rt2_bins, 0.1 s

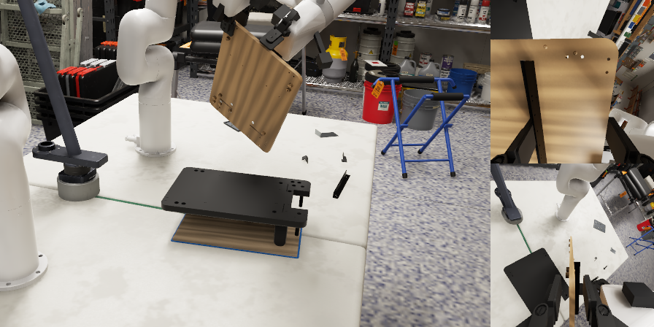R 389 -8 461, -29 58 -76, 45 78 42, 30. L 451 14 391, -48 -74 -48, 25 -63 73, 85. Camera 670 -1010 610, -22 89 -40, 96 26 5

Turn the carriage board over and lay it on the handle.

0 130 125 131 128 128 128 168 128 128 128 128 128 128 37
